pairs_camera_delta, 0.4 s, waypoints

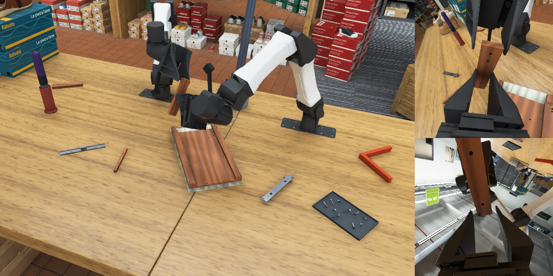R -80 -183 1104, 65 45 -61, 64 10 76, 45. L -81 -129 1099, -73 -12 67, 66 11 74, 27. Camera 725, 3 -81 -59

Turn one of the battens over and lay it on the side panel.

R: position x=-22 y=-15 z=+20 rotation rx=+0.2 ry=+0.3 rz=+0.0 grip=+4 | L: position x=+0 y=+0 z=+0 rotation rx=+0.0 ry=+0.0 rz=-0.1 grip=-10
